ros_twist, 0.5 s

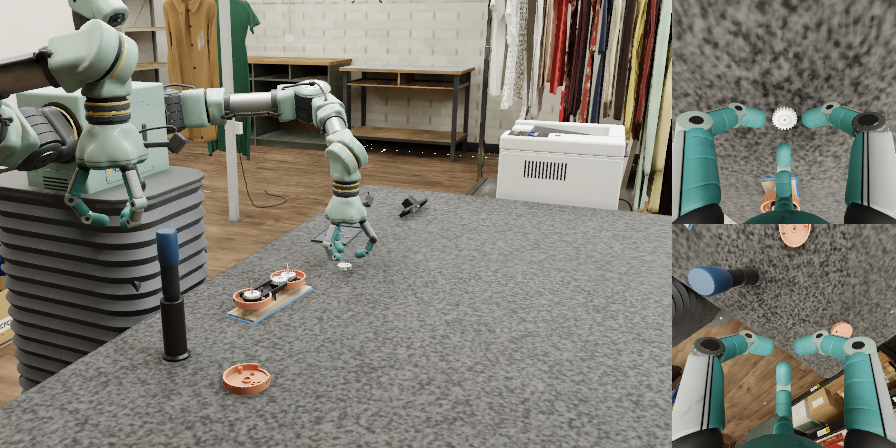R 450 -437 270, 0 0 -100, 17 -99 0, 25, tips 0 -21 133, 18 10 133, -18 10 132. L 543 184 27, -1 0 -100, 96 26 -1, 44, tips 0 30 133, 26 -15 133, -25 -15 133. Base. Camera 1103 -1154 555, -38 88 -30, 92 40 0

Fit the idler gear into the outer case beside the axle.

right_twist: {linear: {x: 0.000, y: 0.000, z: 0.000}, angular: {x: 0.00, y: 0.00, z: 0.00}}
right_gripper: {position: 0.025}
right_thumb: {thumb_x: 0.000, thumb_y: 0.000, thumb_z: 0.000}
right_index: {index_x: 0.000, index_y: 0.000, index_z: 0.000}
right_middle: {middle_x: 0.000, middle_y: 0.000, middle_z: 0.000}
left_twist: {linear: {x: 0.000, y: -0.007, z: -0.035}, angular: {x: 0.00, y: 0.00, z: 0.00}}
left_gripper: {position: 0.044}
left_thumb: {thumb_x: 0.000, thumb_y: 0.000, thumb_z: 0.000}
left_index: {index_x: 0.000, index_y: 0.000, index_z: 0.000}
left_middle: {middle_x: 0.000, middle_y: 0.000, middle_z: 0.000}
cmd_vel: {linear: {x: 0.000, y: 0.000}, angular: {z: 0.000}}
